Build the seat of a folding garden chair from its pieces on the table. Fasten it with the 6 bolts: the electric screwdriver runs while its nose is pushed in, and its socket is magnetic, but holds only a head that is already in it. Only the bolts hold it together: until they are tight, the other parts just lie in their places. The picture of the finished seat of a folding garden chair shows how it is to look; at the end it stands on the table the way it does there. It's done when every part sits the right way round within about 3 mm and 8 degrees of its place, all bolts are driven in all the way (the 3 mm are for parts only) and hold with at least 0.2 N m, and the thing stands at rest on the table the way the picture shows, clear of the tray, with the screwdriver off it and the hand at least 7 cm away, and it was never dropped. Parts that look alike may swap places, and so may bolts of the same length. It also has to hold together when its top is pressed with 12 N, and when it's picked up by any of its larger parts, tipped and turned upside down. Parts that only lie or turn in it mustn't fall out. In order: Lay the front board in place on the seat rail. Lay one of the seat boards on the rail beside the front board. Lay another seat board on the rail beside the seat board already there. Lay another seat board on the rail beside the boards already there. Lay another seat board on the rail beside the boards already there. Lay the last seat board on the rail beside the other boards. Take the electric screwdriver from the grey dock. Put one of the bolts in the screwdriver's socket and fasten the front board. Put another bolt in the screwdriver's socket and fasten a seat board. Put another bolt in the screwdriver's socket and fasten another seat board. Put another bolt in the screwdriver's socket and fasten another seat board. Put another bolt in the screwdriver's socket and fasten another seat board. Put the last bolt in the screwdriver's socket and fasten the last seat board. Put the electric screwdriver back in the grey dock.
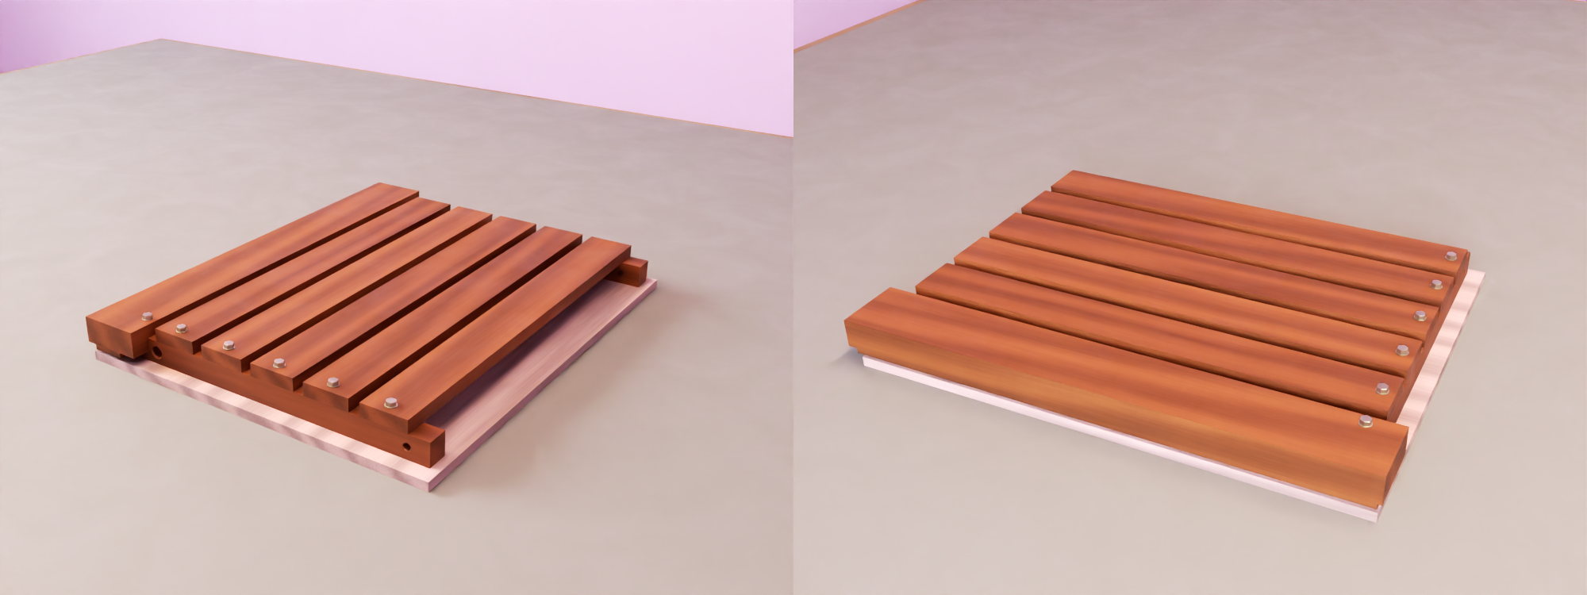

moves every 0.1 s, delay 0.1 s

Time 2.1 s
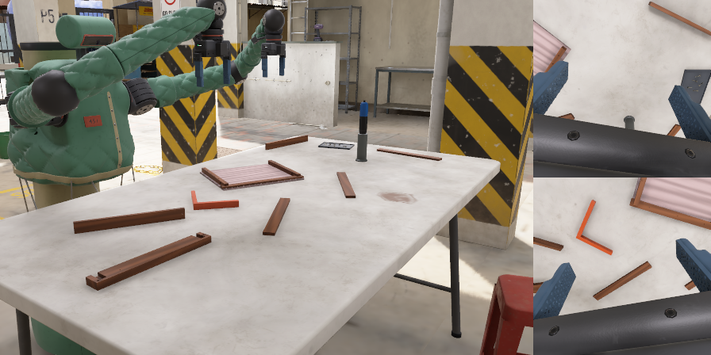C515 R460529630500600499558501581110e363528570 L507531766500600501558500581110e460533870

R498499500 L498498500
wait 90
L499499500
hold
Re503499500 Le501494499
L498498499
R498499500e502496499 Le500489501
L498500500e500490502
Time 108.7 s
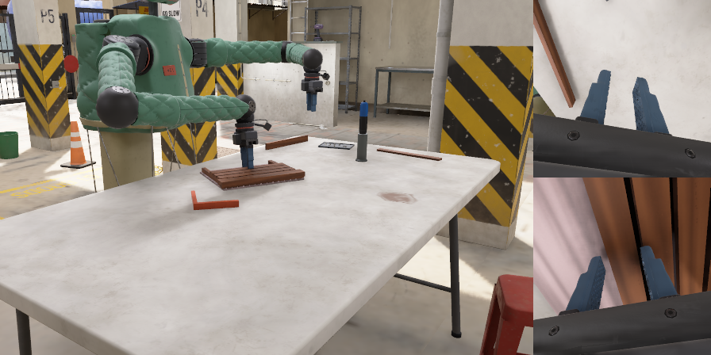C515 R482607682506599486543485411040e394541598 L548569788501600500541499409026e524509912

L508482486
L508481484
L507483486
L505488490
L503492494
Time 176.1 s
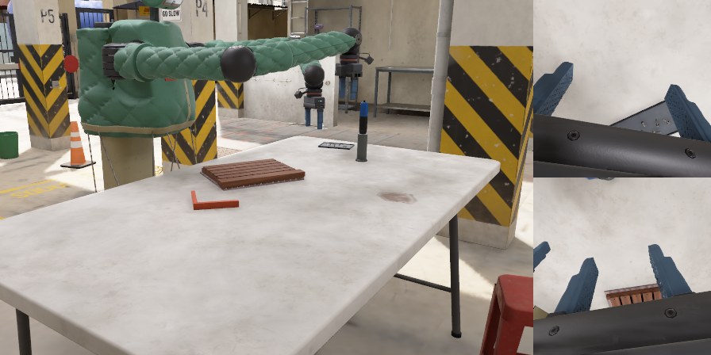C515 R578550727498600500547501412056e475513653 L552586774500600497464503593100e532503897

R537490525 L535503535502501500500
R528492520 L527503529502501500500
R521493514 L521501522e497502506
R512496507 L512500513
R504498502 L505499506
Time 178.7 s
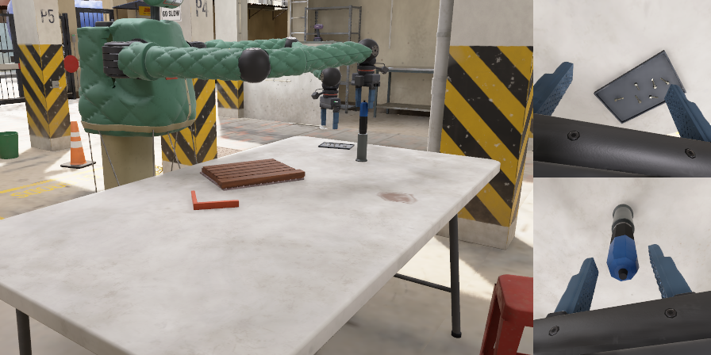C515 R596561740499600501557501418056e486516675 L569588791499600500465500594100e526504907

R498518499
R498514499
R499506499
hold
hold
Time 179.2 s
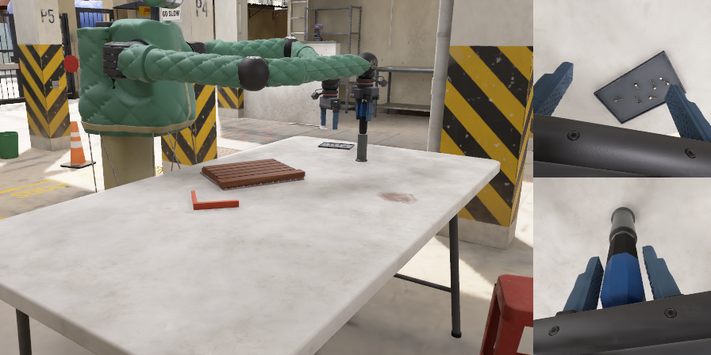C515 R595573739499600501557501418044e486522674 L569588791499600500465500594100e526504907

R498497500500500500460
R498498500500500500460
R498498500500500499460
hold
R498498500501500500469
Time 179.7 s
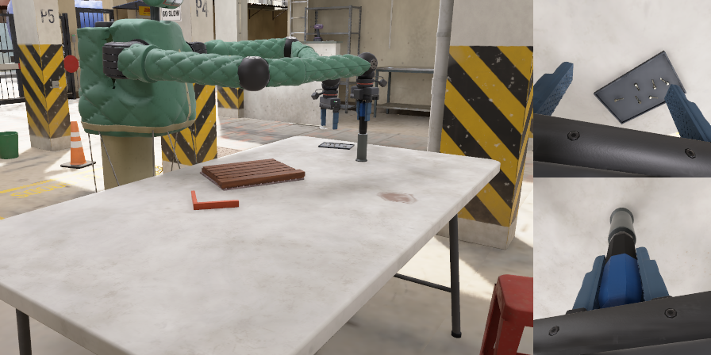C515 R595573739500600500557500418031e485522674 L569588791499600500465500594100e526504907

hold
hold
hold
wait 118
L499498500501501500500
R498494501 L500499501501503500500
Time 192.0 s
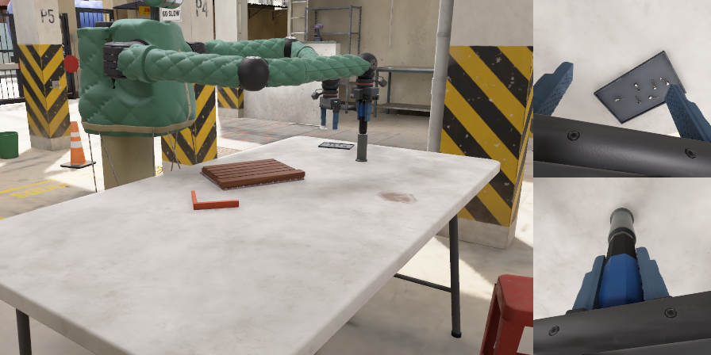C515 R595573739499600500557500418031e485522674 L569588791499600500465500594100e526504907

R498490501 L501499502500505500460
R499481501 L504500504500509500460
R499473500 L507501506500514500460
R499465499 L510502507500519500460
R499462498 L511503508500522500460
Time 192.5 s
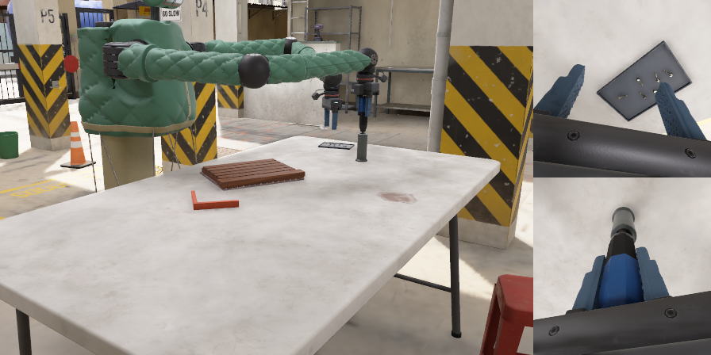C515 R595567740499600501557501418031e486519674 L571589793499600501479499598067e526505908

R499460498 L512505508500523500460
R498459499 L512506508500524499472e503503495
R496459500 L513505509500524499500
R494462499 L512504509500523500500
R488464496 L512505509500523500500
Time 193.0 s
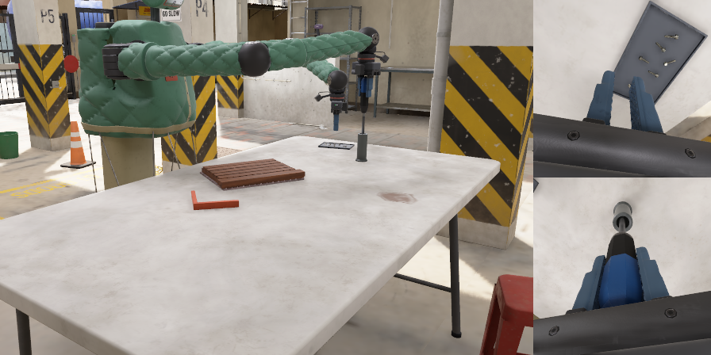C515 R595548739499600501557501418031e486509675 L578593797500600501521499598018e525506909

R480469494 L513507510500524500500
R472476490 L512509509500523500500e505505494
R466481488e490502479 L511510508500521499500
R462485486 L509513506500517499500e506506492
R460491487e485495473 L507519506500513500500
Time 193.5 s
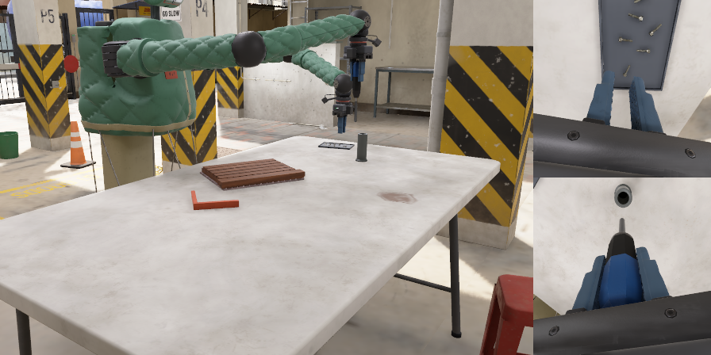C515 R585533736500600501557501418031e481502664 L585597802500600501559500581018e525508909

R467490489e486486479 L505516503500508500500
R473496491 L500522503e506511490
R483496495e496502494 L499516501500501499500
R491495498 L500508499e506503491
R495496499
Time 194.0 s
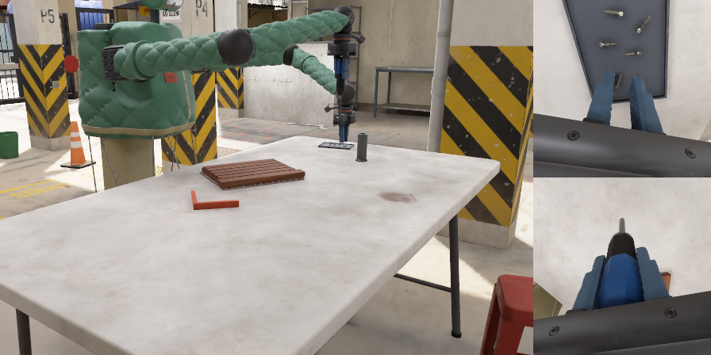C515 R570531731499600501557501418031e473500651 L587608804500600501569499572018e526511908

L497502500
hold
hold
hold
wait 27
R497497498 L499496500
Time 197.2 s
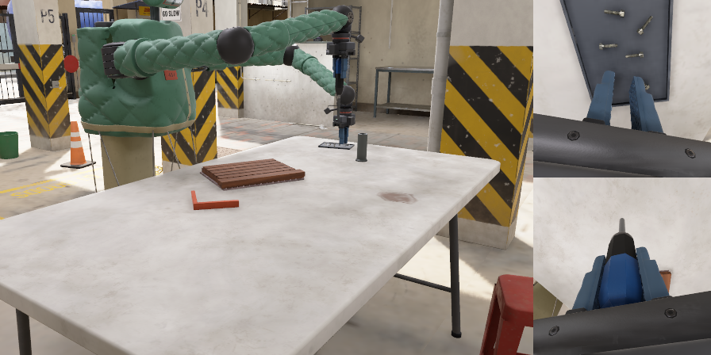C515 R569531730499600501557501418031e472499650 L587609804500600501569499572018e526512908

R495495494 L499491500
R494493489 L498484500500501500500
R492492485 L496478502500503500500
R491493484 L494477505500507500500
R492494487 L491479510500512500500
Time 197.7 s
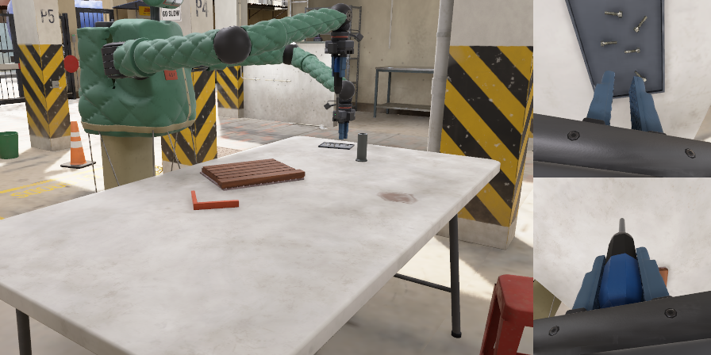C515 R567529726499600501557501418031e470499647 L586603804500600501571499570018e525510909

R495495492 L489485514500517500500
L487493517500521500500e493499510
R499497498 L486503517501521500500
L487511514501517500500
L490516510500512500500
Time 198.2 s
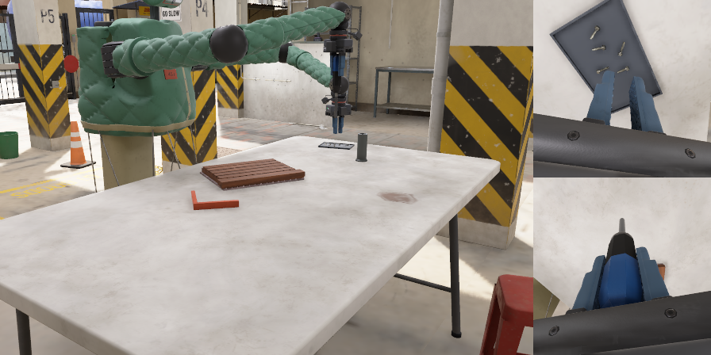C515 R565528723499600501557501418031e468498644 L580600812501600501590499543018e519509917

L494517505500507500500
L497516501
L498513500
L499508500
hold
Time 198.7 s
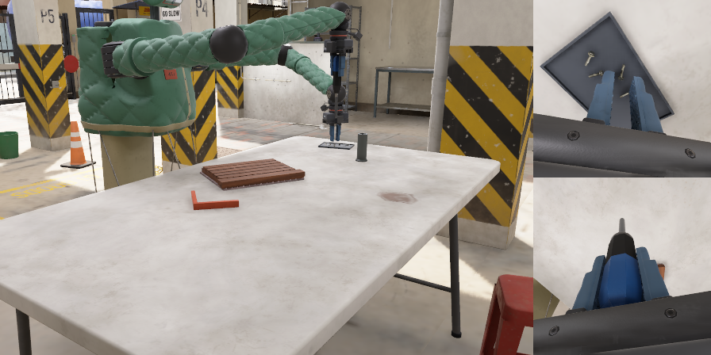C515 R565528722499600501557501418031e468498644 L578609814501600501594499535018e518512919

hold
hold
hold
hold
R498498500
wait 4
L499498499500500500495
L498500499
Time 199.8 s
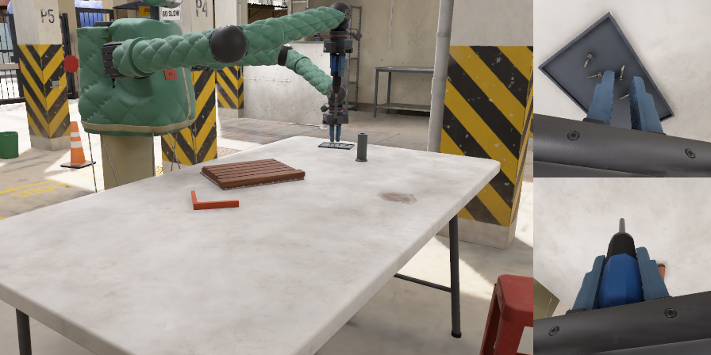C515 R565528723499600501557501418031e468498644 L578609814501600501594499535018e518513919

L498502498499499500500
L498502499
L499502500500499500500
L499502500
L499503500
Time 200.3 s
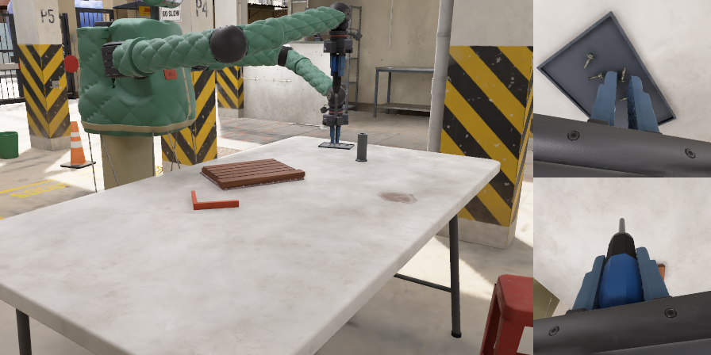C515 R565528723499600501557501418031e468498644 L578611814500600500593500536013e519513918

L498503500
L499503500e506500492
L499502499
hold
L498501500
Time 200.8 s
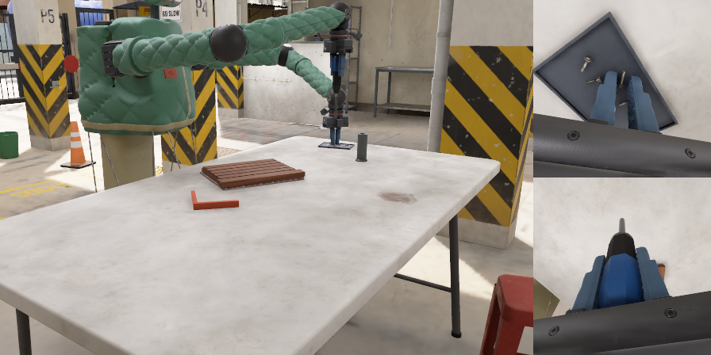C515 R565528723499600501557501418031e468497644 L578613814500600500593499536013e519513917

L499498500
R499496500
hold
L498498500
hold
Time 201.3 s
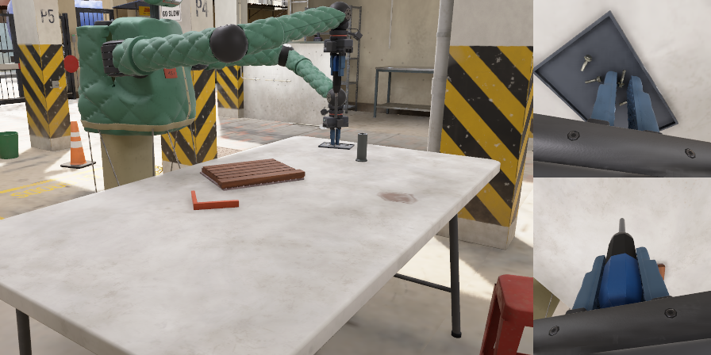C515 R565528723499600501557501418031e468498644 L578613814500600500593499536013e519513917

hold
hold
hold
L498497500500500500487
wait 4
L499499498
L499499497
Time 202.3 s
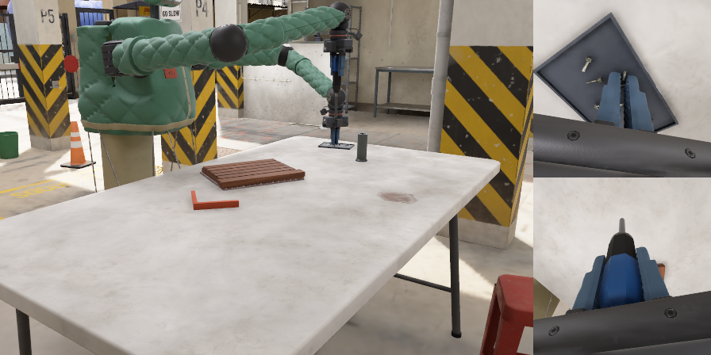C515 R565528723499600501557501418031e468497644 L578612814500600500593500536006e519513918

L498498497
L498498498500500500514
L499498499500500500506
L499498499
hold
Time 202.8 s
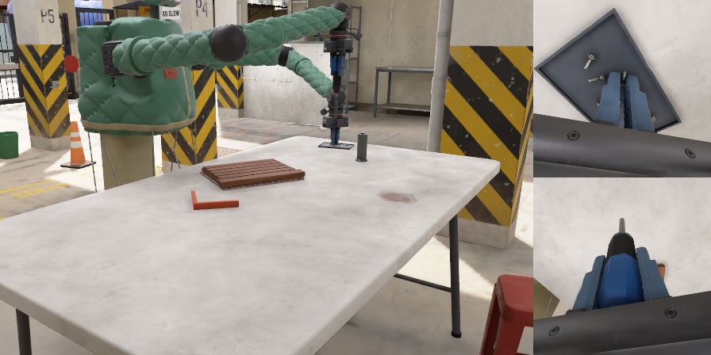C515 R565528723499600501557501418031e468498644 L578613813500600500593500536016e520513917

hold
hold
hold
hold
hold
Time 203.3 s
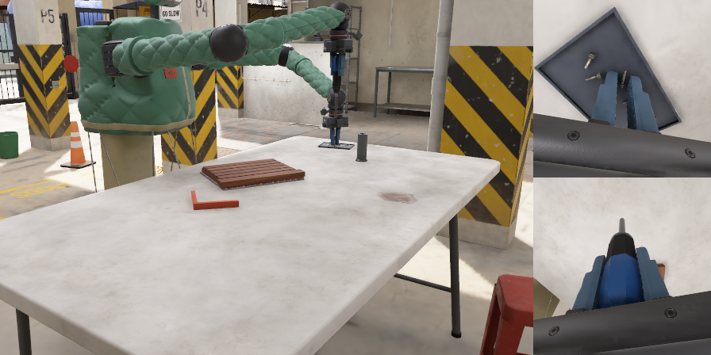C515 R565528723499600501557501418031e468497644 L578613813500600500593500536012e520513917

hold
L499496500
L499491500
L497489503500500500505
L495490508
L495493509
hold
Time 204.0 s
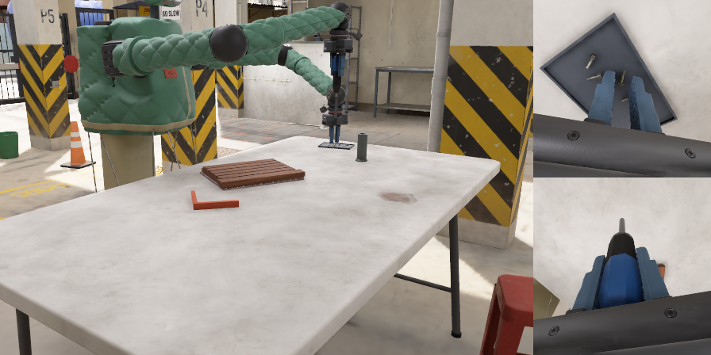C515 R565528723499600501557501418031e468497644 L577610815500600500593500537017e518512919

hold
hold
R498498499
hold
hold
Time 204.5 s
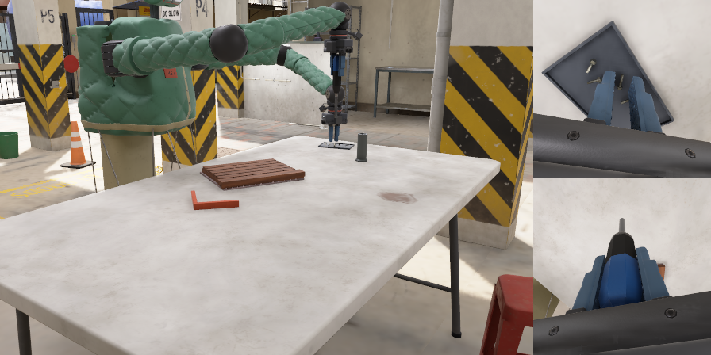C515 R565528723499600501557501418031e468498644 L577609816500600500593500536017e517512920

hold
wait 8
L499498500500500499492
L499499500
L499501500500499499500
L499502500
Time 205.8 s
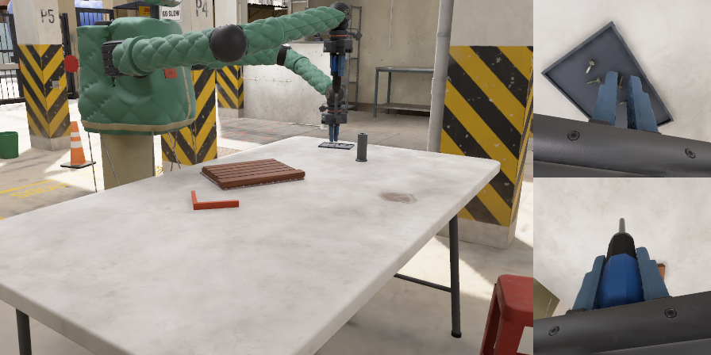C515 R565528723499600501557501418031e468498644 L577609816501600500593499536008e517512920

L498502500
L499503500
L499504500
L499503500
L499503500
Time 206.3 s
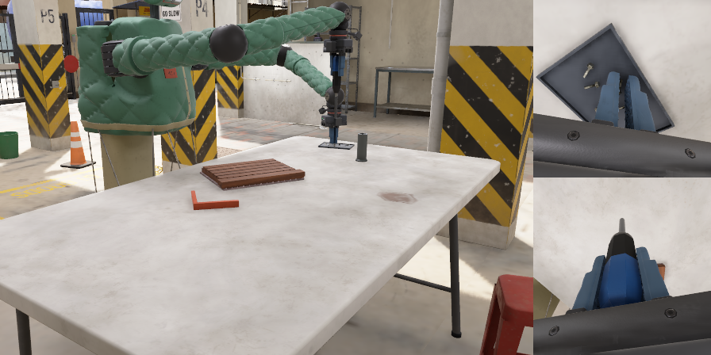C515 R565528723499600501557501418031e468498644 L577612816501600500593499537008e517513920

L499502500
L498502500
L498498500
hold
hold
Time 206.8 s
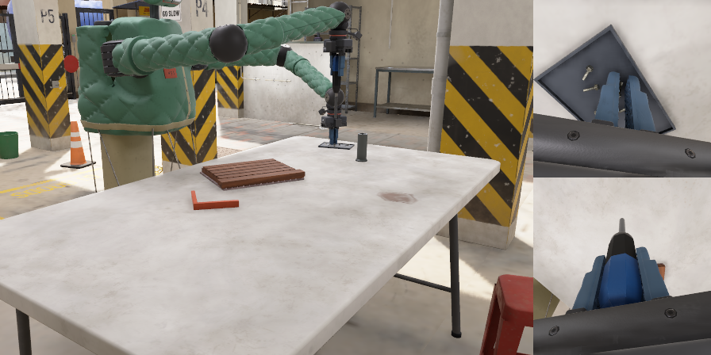C515 R565528723499600501557501418031e468498644 L577613816501600500593499537008e517514920

hold
hold
hold
L499498500500500500492
hold
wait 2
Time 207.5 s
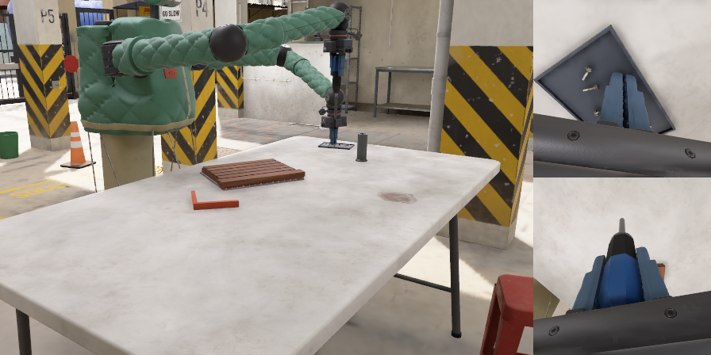C515 R565528723499600501557501418031e468498644 L577613816501600500593499537002e517514920

hold
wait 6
L499497499
L499492499
L499485498
L498478495500499498500
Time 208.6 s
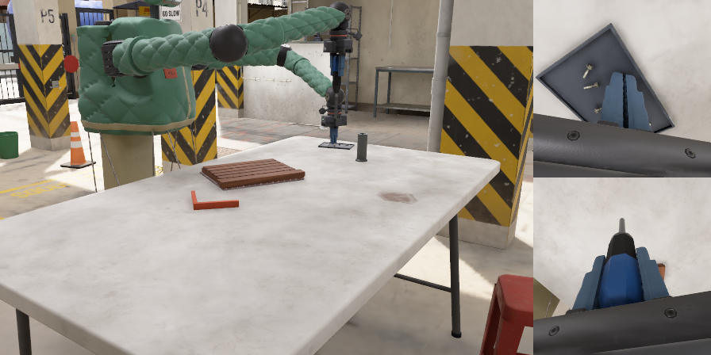C515 R565528723499600501557501418031e468498644 L577611816501600500593499537002e517513920

L497473488498497495500
L496470478496495492500
L496472468493493489500
L495477459491492485500e509497489
L495480452489490482500
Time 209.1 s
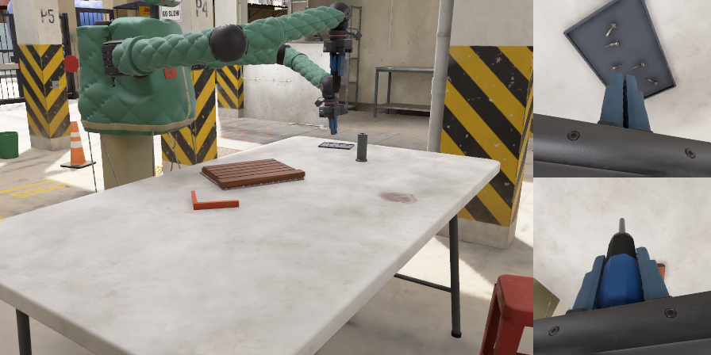C515 R565528723499600501557501418031e468498644 L576598805515599494588489546002e517511921

L495483450487490482500
L494486449486490483500e515506479
L494485449485490483500
L494484449485491483500
L494484449484491483500
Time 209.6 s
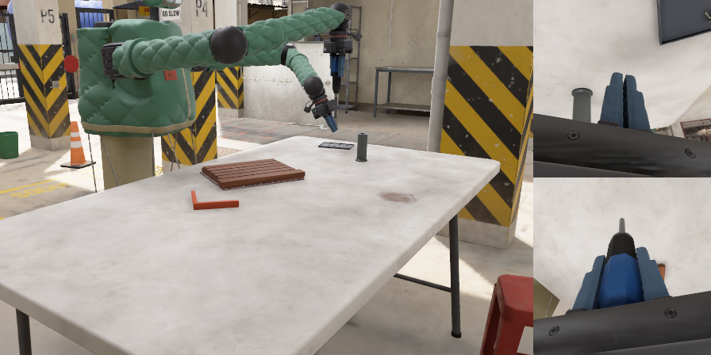C515 R565528723499600501557501418031e468499644 L574590779548585478572477565002e523512913

L493487450484492483500
L492488450484492483500e520522464
L492488450483493484500
L492489450482494484500e518529458
L491493450482494484500
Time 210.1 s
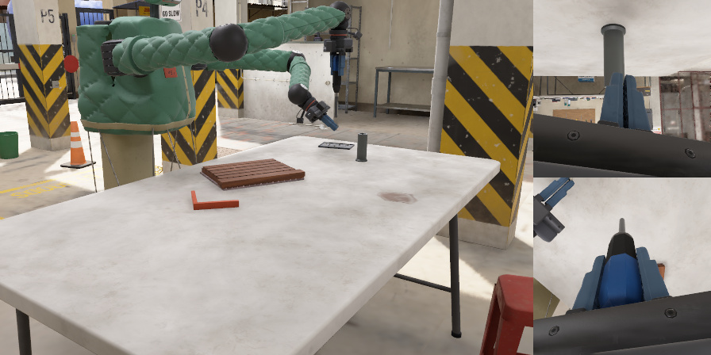C515 R565528723499600501557501418031e468497644 L571584753573558465555480581002e532521897

L492492451482495484500e514537454
L492491453482496485500
L492490457483496486500e508532457
L493488463485497488500
L495486473489498491500
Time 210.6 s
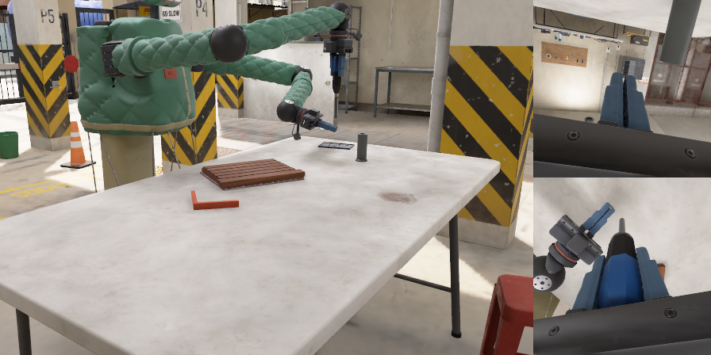C515 R565528723499600501557501418031e468497644 L567580728588525458544495590002e539538875

L495487483493499494500
L497488492e502502489
L498492497499500499500
L498495499
hold
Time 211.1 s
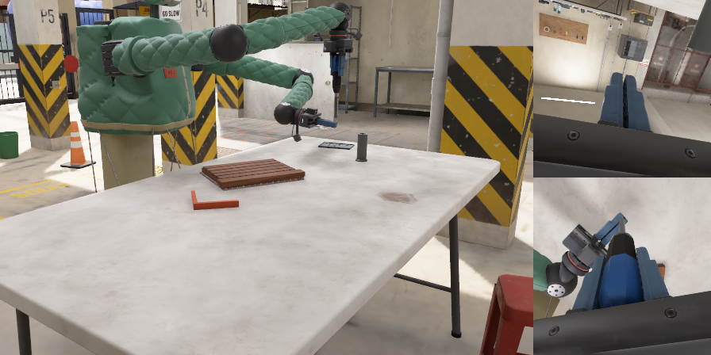C515 R565528723499600501557501418031e468497644 L566575722589515458543500590002e540542867

hold
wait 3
L499497500500500499500
L498493502500500498500
L498490502501500498500
L499491501
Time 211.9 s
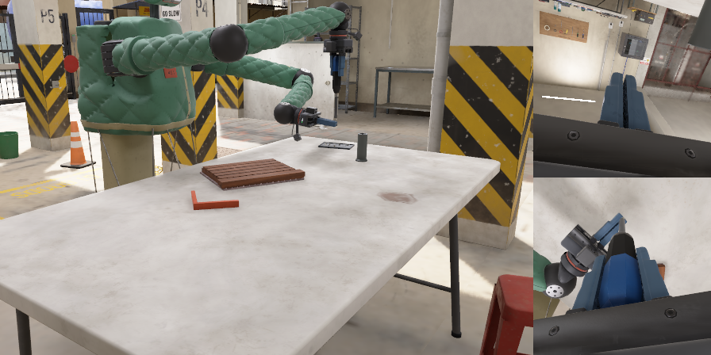C515 R565528723499600501557501418031e468497644 L565573723590513458543499590002e540542867

L499494500
L498496499
hold
hold
L499497499
L499497500
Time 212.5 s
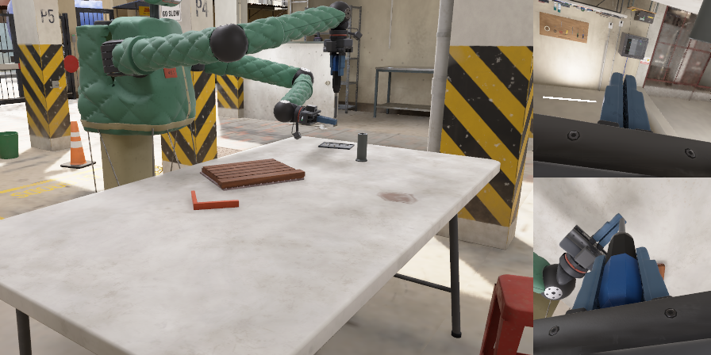C515 R565528723499600501557501418031e468497644 L565572723590514458543498590002e540541867

L499497501
L498497501
hold
L498497499
R498499499500505500500 Le502499496
R498499500500521500500
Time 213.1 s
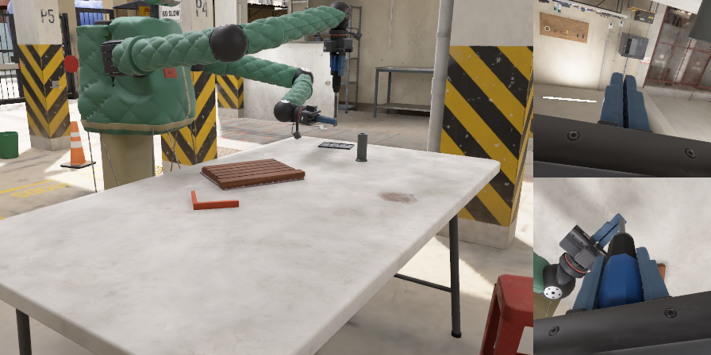C515 R565528723499600501557501418031e468497644 L565572723590514458543498590002e540541868

R498499500500535500500
R498498501500542500500
R498499500500543500500
R498499500500543500500
R498499500500542500500 L499497499
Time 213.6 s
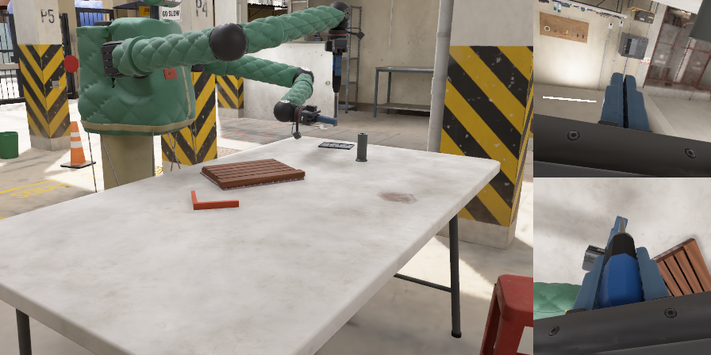C515 R565528723500600502501502400031e468496644 L565572723590514458543498590002e540541867

R498499500500543500500
R498499500500542500500
R499499500500543501500
R499499500500538501500
R499499500500521500500
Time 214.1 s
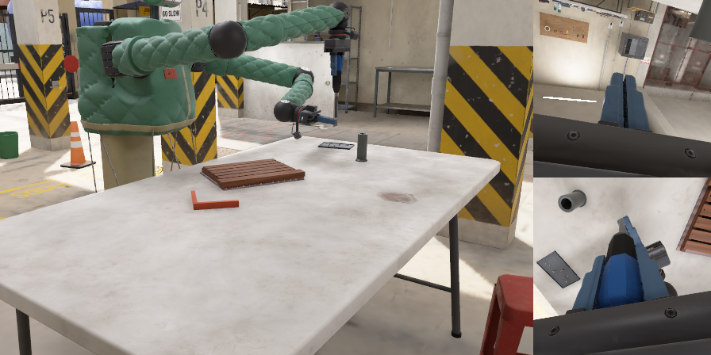C515 R566528723501600501430502429031e468495645 L565572723590514458543498590001e540541867

hold
R498499499500501500500
hold
hold
hold
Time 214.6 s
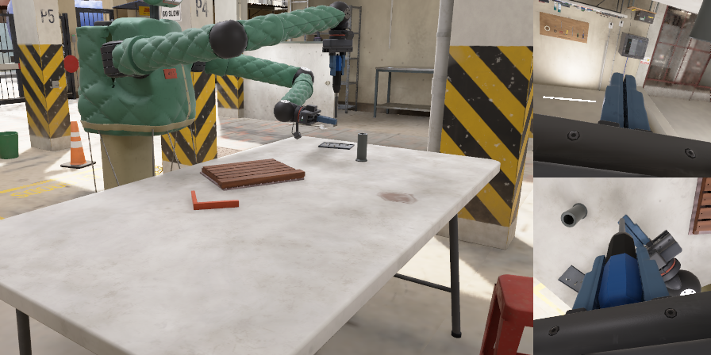C515 R566528723501600501418501443031e468494645 L565572723590514458543498590001e540541867

hold
L498498500
R498499500500499500500
R498498499500486500500
R498498499500469500500
R498498499500460500500
R498498499500457500500
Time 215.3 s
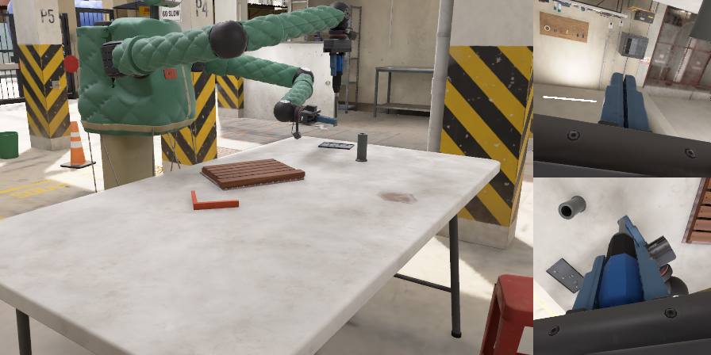C515 R566528723501600501432501427031e468495645 L565572723590513458543498590001e540541867

R498498499500457500500
R498498499500457500500
R498498499500458500500
R499498499500457500500
R499498499500457500500 L499498499
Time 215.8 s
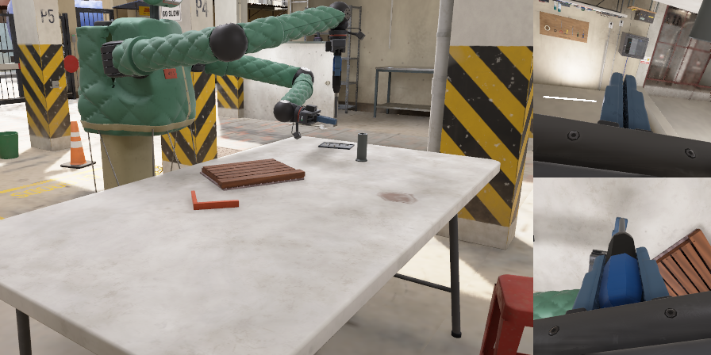C515 R565528723500600501504501400031e468497644 L565572723590513458543498590002e540541867

R499497499500458500500
R499497499500472500500
R499497500500488500500
R498497500
hold
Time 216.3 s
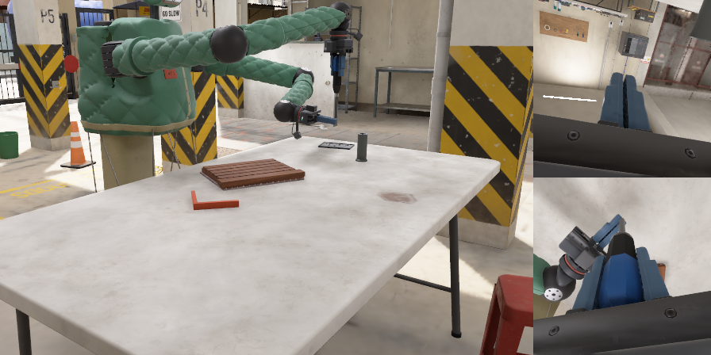C515 R565528722499600501557501418031e468498645 L565572723590513458543498590001e540541867

hold
hold
hold
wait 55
L499498500500500500514
L499498500500500500511
